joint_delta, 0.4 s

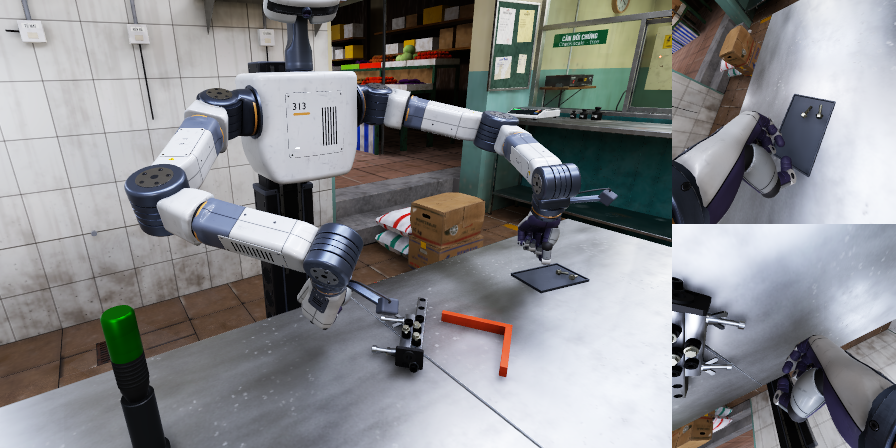R joints 66 36 -79 75 -75 102 -73, 474 -143 73, -60 71 -37, -15 -56 -81, 1, tips 18 35 106, 18 59 108, 7 43 74, -10 40 66, -21 39 60. L joints 74 43 -86 76 -106 105 -15, 563 347 54, 13 -15 -98, 66 -73 20, 7, tips 18 -31 107, 18 -63 108, 6 -44 74, -10 -40 66, -21 -39 59. Torso joints 658. Camera 1041 -486 474, -81 48 -35, 51 86 -2

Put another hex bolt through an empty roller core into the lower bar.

R498500499500499498499499t500500500m500500500r500500500l500500500 L505494424428475521448499t500501500i500499500m500500500r500500500l500500500 T502
